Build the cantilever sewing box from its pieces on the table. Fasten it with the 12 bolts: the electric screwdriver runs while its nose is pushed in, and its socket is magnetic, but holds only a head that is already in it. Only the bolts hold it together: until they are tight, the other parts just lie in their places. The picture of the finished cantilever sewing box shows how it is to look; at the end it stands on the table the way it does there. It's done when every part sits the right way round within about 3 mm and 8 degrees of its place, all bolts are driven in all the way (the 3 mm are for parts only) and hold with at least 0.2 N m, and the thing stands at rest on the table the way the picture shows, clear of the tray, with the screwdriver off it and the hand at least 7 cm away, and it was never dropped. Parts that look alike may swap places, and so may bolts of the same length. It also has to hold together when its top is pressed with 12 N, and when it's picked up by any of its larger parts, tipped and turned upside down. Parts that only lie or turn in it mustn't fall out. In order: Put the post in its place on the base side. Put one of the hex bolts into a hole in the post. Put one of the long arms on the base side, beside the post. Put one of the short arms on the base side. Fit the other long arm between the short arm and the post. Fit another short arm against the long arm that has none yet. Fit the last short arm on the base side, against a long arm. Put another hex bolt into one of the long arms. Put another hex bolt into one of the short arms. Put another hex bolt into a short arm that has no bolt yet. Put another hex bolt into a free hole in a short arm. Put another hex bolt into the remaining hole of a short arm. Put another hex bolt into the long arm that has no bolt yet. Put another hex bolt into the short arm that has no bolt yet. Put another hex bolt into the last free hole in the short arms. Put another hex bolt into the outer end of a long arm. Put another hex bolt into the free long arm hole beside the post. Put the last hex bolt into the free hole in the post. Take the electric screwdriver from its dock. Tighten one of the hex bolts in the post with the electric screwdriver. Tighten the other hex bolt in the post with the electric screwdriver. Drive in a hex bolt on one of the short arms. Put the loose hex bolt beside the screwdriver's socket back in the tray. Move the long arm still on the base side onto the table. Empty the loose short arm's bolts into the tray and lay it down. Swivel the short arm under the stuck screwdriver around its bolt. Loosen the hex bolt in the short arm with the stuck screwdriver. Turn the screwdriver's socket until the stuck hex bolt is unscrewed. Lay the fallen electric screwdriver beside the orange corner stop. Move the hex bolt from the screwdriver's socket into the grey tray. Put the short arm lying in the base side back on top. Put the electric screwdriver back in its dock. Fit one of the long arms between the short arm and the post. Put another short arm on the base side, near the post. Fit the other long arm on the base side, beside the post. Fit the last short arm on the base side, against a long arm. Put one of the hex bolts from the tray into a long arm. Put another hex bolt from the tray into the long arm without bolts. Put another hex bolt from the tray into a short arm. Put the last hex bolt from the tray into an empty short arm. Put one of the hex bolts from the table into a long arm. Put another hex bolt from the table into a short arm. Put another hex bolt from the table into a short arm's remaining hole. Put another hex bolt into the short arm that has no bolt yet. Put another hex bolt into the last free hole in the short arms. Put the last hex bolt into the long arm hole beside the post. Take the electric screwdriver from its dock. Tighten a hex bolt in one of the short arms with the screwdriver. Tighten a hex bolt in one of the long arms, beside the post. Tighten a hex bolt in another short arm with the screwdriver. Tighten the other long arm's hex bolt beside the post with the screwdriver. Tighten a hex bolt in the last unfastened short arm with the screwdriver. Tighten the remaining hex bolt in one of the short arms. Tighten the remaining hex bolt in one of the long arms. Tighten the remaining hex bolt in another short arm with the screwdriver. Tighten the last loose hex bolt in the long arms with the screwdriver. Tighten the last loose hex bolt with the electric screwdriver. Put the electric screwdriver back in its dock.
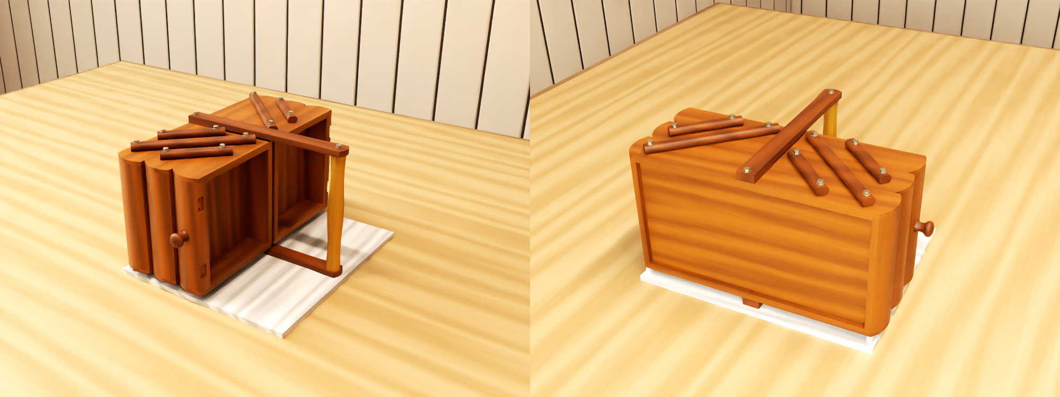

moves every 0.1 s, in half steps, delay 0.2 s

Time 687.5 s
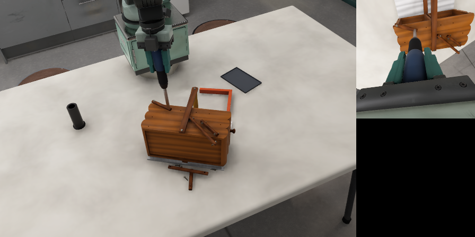C544 R475652459504599490598494479035e462551534

R499496501506508503500
R499496501506504503500
hold
R499498501
